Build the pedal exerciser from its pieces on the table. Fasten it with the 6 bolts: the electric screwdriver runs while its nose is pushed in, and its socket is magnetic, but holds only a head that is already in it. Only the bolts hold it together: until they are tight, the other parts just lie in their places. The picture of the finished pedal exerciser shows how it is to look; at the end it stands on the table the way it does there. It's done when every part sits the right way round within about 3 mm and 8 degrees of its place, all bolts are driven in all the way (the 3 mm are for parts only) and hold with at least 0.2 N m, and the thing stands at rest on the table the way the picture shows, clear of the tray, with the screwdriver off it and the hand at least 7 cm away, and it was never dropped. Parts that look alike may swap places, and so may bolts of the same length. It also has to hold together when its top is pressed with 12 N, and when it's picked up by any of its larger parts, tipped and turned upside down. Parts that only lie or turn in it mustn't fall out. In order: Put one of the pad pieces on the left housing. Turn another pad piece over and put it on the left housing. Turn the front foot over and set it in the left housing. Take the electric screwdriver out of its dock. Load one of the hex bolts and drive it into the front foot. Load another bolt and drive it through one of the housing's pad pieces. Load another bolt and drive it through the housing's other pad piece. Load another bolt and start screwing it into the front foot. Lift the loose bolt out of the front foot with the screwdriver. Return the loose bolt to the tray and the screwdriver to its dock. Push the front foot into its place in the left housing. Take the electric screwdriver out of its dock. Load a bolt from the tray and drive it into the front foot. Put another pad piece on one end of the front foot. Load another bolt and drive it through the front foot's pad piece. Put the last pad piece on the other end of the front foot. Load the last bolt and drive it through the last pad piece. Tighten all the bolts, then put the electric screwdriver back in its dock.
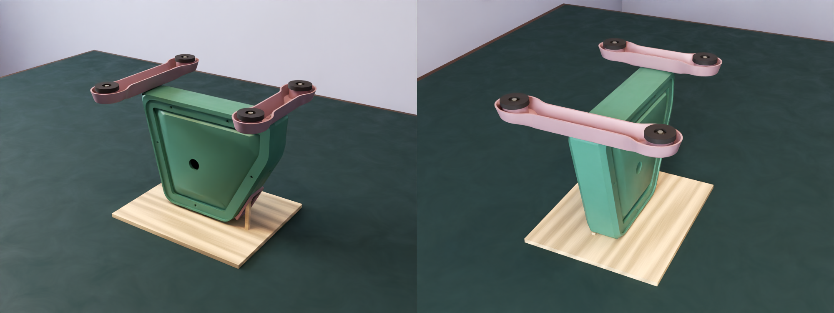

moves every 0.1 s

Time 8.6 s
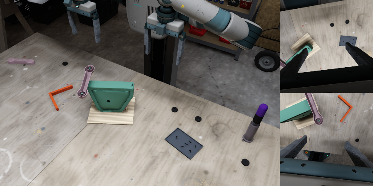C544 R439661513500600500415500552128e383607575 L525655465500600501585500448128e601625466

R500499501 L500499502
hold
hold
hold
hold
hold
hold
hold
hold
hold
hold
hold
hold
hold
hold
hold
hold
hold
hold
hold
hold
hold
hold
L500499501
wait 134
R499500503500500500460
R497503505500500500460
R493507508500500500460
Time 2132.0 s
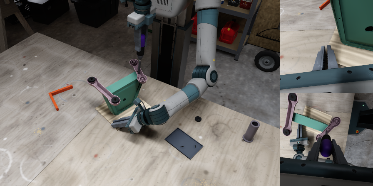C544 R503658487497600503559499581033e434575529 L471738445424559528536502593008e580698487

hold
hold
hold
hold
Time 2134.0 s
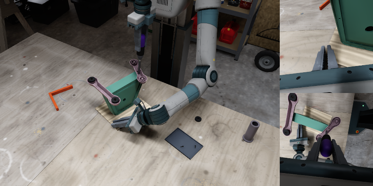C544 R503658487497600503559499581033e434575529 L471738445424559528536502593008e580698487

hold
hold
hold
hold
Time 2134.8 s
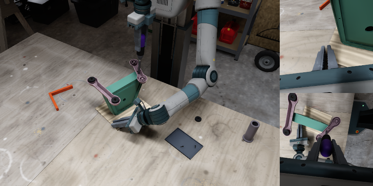C544 R503658487497600503559499581033e434575529 L471738445424559528536502593008e580698487

hold
hold
hold
hold
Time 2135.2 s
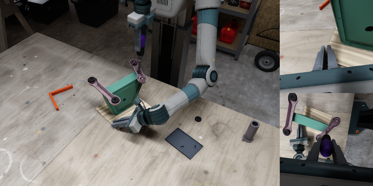C544 R503658487497600503559499581033e433575529 L471738445424559528536502593008e580698487

hold
hold
hold
hold
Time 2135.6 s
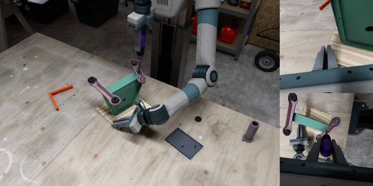C544 R503658487497600503559499581033e434575529 L471738445424559528536502593008e580698487

hold
hold
hold
hold
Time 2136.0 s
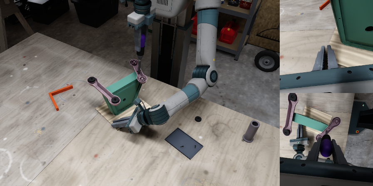C544 R503658487497600503559499581033e433575529 L471738445424559528536502593008e580698487

hold
hold
hold
hold
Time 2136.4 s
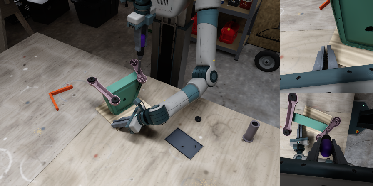C544 R503658487497600503559499581033e434575529 L471738445424559528536502593008e580698487

hold
hold
hold
hold
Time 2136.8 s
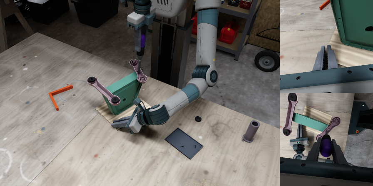C544 R503658487497600503559499581033e434575529 L471738445424559528536502593008e580698487

hold
hold
hold
hold
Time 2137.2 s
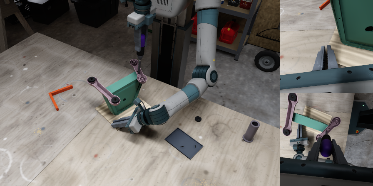C544 R503658487497600503559499581033e434575529 L471738445424559528536502593008e580698487

hold
hold
hold
hold
